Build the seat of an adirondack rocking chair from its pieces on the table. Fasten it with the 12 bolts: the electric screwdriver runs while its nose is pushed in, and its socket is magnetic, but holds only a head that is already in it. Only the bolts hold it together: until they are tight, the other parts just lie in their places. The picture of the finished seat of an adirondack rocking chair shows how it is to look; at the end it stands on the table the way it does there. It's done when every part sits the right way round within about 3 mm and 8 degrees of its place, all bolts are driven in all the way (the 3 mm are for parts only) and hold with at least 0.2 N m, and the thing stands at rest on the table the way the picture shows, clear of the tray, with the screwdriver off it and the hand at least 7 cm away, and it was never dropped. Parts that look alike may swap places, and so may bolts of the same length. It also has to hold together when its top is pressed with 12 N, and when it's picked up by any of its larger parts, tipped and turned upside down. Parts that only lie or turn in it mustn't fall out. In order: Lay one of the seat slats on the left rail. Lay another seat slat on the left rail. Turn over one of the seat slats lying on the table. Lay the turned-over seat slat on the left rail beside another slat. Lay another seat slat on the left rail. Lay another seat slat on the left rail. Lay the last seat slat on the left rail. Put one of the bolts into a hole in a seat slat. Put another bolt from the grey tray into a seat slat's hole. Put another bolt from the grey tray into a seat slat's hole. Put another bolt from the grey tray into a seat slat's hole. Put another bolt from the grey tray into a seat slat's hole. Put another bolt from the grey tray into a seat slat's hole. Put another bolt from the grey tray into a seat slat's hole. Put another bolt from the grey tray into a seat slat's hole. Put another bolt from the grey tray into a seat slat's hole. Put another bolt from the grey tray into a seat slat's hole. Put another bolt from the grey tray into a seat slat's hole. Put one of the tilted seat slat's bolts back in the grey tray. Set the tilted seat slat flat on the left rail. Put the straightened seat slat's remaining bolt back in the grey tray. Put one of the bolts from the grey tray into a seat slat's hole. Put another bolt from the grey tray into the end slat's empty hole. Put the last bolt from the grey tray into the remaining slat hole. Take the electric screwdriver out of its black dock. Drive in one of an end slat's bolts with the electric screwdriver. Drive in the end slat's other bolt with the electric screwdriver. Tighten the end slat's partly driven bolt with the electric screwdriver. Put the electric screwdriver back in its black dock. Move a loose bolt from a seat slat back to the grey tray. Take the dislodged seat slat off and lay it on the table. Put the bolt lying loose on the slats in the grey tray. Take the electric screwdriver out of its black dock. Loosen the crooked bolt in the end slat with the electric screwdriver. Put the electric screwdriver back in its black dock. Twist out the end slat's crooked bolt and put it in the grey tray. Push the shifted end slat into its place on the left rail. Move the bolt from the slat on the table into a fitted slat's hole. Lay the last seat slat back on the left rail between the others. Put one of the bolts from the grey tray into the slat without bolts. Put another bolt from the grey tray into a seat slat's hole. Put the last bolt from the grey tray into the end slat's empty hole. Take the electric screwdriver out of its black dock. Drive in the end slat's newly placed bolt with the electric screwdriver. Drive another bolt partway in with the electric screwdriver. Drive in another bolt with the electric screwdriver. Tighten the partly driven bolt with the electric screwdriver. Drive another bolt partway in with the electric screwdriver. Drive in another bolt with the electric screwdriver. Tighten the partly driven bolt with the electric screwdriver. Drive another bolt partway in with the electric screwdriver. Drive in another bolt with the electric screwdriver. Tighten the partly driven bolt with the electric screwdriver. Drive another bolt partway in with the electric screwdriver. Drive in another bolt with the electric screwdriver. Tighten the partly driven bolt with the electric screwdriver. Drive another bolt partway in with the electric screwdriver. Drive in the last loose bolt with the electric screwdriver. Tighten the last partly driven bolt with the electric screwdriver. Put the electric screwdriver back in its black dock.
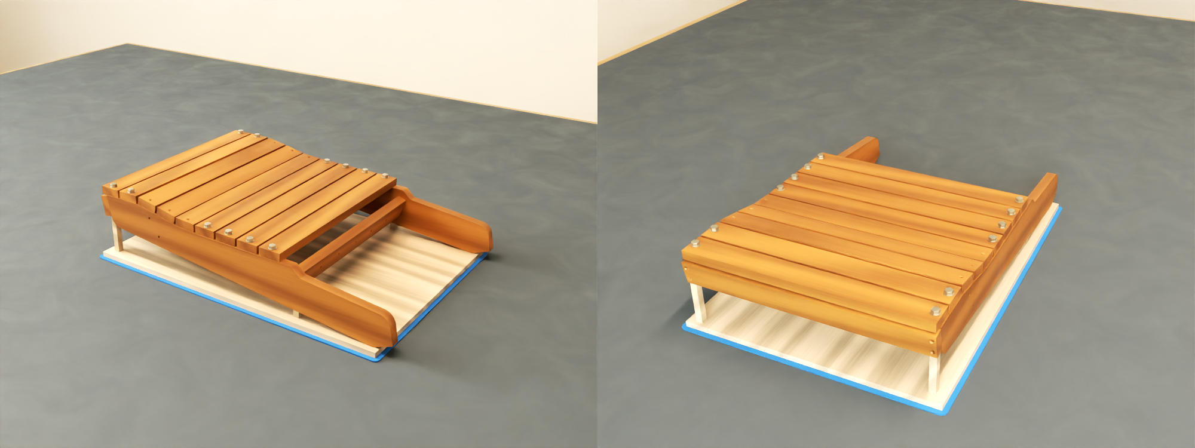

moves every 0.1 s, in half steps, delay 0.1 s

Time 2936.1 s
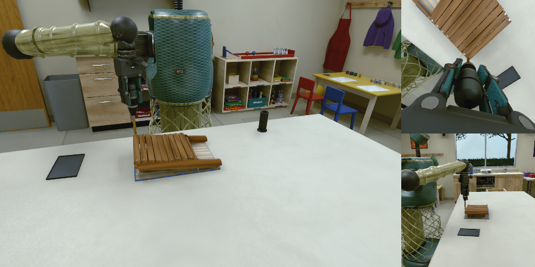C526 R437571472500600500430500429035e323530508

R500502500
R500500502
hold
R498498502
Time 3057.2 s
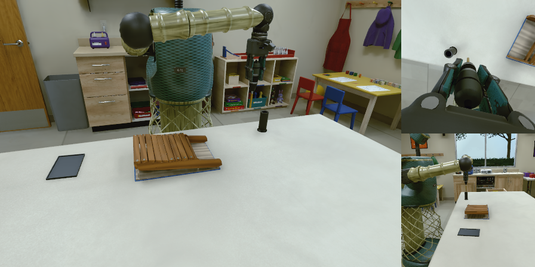C526 R561558519499600500403499474035e450513475

R578506535
R550520523
R523528511
R504518502
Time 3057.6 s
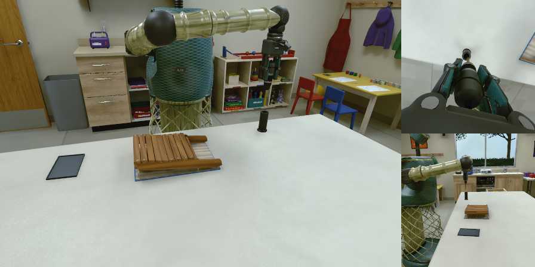C526 R577561527499600500403499474035e466512481

hold
hold
R500498500
hold
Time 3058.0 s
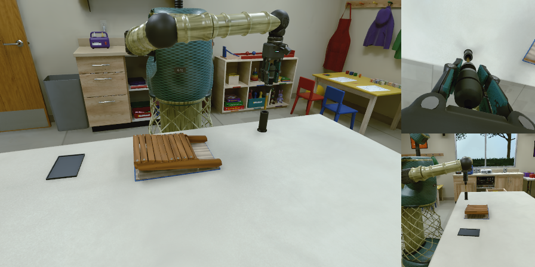C526 R578563527500600500403500474035e467514481

hold
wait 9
R500514500
R500532500e500524494
R500550500
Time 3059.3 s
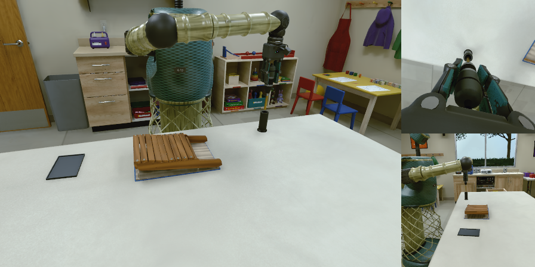C526 R578564527500600500403500474035e467514481

R498562500
R498564502
R498554500
R500542500
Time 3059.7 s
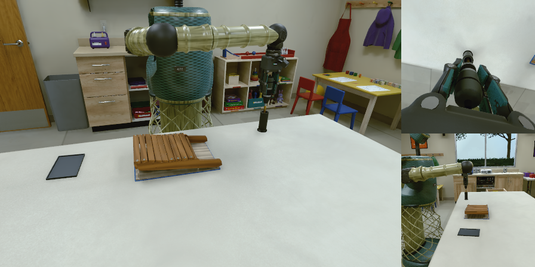C526 R577577527500600500403500474035e467522480

R500534502
R500526500
R500516500
R500512500
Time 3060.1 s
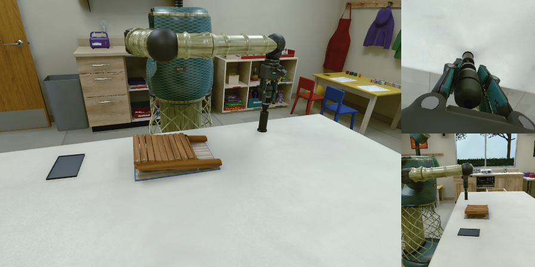C526 R577586527500600500403500474035e467526479

R500512500
R500510500
R500506502
R500502502
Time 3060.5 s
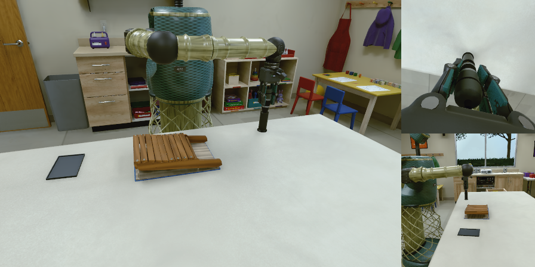C526 R578589527500600500403500474035e467527479

hold
hold
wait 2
R500502500500500500525
hold
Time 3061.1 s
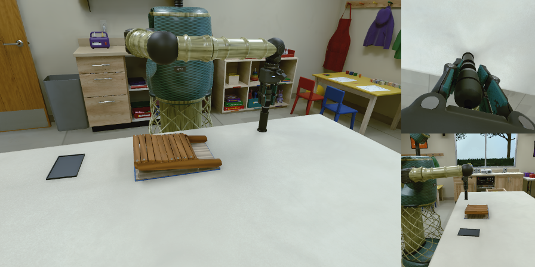C526 R578589527500600500403500474035e467527479

hold
hold
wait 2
R498498500
R500480502
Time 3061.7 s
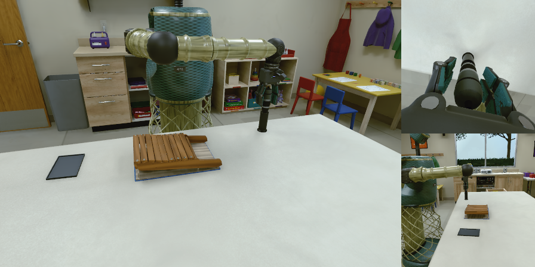C526 R578590527500600500403500474061e467527479

R500456502e498484500
R500430502
R500412500
R500404500
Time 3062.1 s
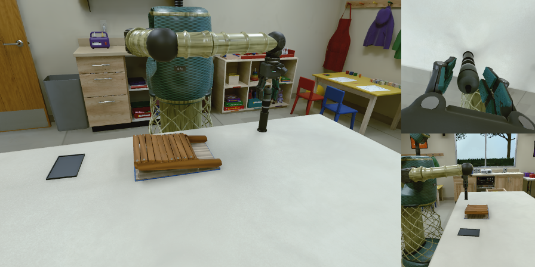C526 R578583527500600500403500474061e467524480

R500408500
R500424500
R500446500e498478506
R500474500
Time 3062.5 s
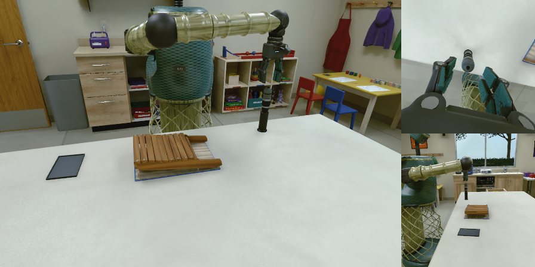C526 R578562527500600500403500474061e467513481

R500490500
hold
hold
hold
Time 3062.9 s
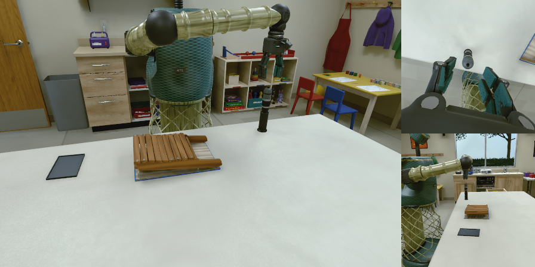C526 R577558527500600500403500474060e467512482

hold
hold
hold
hold
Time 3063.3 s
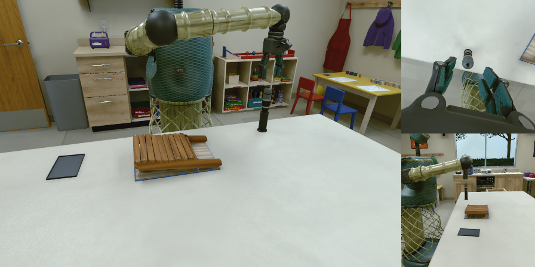C526 R577558527500600500403500474060e467512482

hold
hold
hold
hold
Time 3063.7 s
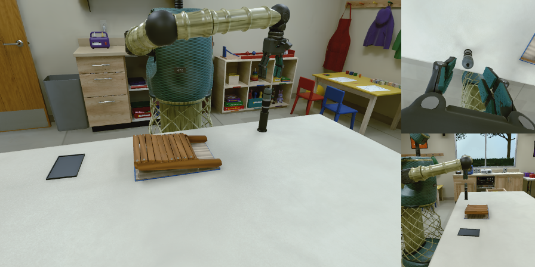C526 R577558527500600500403500474060e467512482

done
